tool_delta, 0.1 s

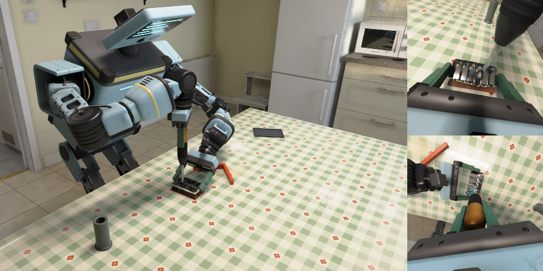R -59 472 992, 0 100 1, -10 1 -99, 34. L -36 636 994, -46 51 -73, -84 0 54, 104. Base. Camera 1429, 1 41 91, 100 -3 0

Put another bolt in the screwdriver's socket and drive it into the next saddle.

R502501499499500500466 L500500500500500500495 B500500500
